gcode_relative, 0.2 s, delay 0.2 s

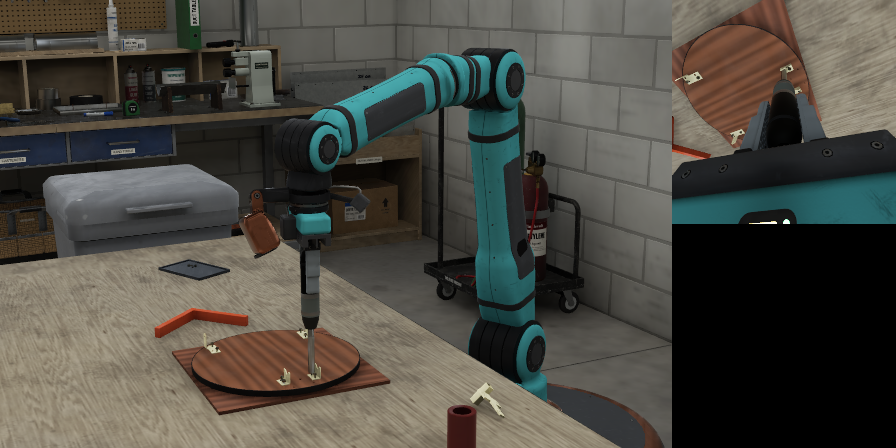R 634 284 181, 1 0 -100, 18 98 0, 31. Camera 1220 1724 644, -39 -89 -23, -91 41 -2

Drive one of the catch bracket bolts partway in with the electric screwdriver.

G91 G1 X0.0 Y0.0 Z0.0 A0.0 B0.0 C0.0 S0.0
